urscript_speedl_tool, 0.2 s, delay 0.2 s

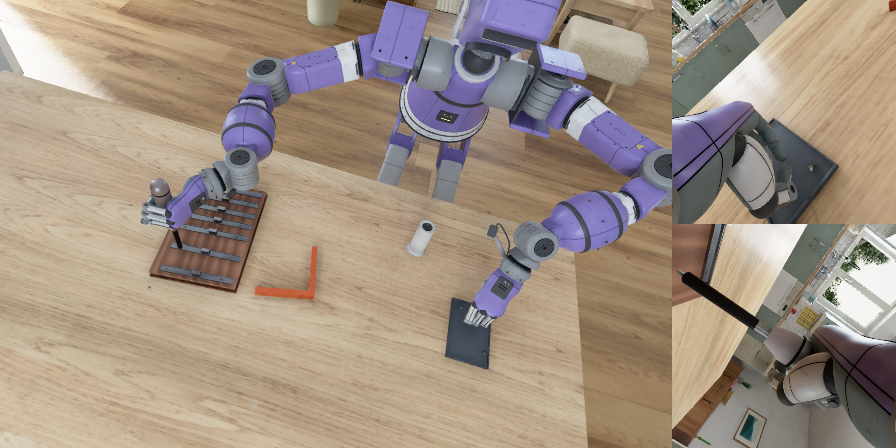R -304 726 527, -100 6 3, -3 5 -100, 0, tips 35 64 102, 20 38 68, 6 37 67, -9 34 62. L 427 880 411, -3 100 -4, 59 5 81, 1, tips 18 -35 106, 18 -59 108, 7 -44 74, -10 -40 66. Base. Camera 902, 11 81 58, 99 -13 0

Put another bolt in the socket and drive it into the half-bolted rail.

speedl(in_tool([0.011, -0.018, 0.015, 0.00, 0.00, 0.00]), a=5) # right
rq_move(255) # right
set_thumb([0.000, 0.000, 0.000]) # right
set_index([0.000, 0.000, 0.000]) # right
set_middle([0.000, 0.000, 0.000]) # right
set_ring([0.000, 0.000, 0.000]) # right
speedl(in_tool([0.000, 0.000, 0.000, 0.00, 0.00, 0.00]), a=5) # left
rq_move(253) # left
set_thumb([0.000, 0.000, 0.000]) # left
set_index([0.000, 0.000, 0.000]) # left
set_middle([0.000, 0.000, 0.000]) # left
set_ring([0.000, 0.000, 0.000]) # left
set_base([0.000, 0.000, 0.00])
